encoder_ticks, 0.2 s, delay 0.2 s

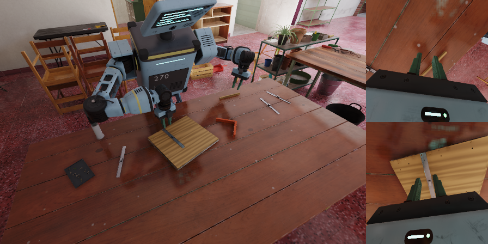R joints 100 37 -89 131 -105 92 -102, 342 -119 96, 0 0 -100, -27 96 0, 30. L joints -22 56 56 137 88 -104 -42, 240 435 142, 0 -21 -98, -89 -44 9, 27. Torso joints 411. Base. Camera 1071 -325 766, -69 29 -66, 41 91 -3
3184,2468,1033,3539,849,3092,886,30,1803,2683,2683,3610,3049,865,1572,27,411,0,0,2048

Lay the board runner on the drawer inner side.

3191,2468,1038,3543,854,3097,888,30,1636,2593,2778,3557,2947,930,1195,31,408,0,0,2048
